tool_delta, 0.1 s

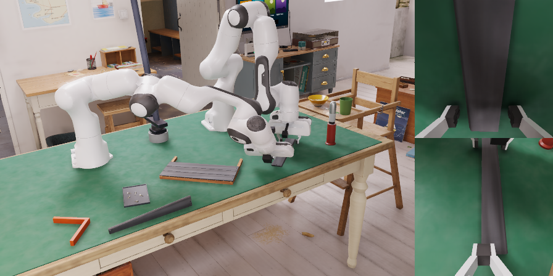R 237 757 1595, 30 77 57, 92 -8 -38, 0. L 351 782 1821, 1 100 -1, -93 1 37, 66. Camera 797, -2 38 92, 100 5 0

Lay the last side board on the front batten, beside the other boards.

R500500500500500500501 L534500501501500501500
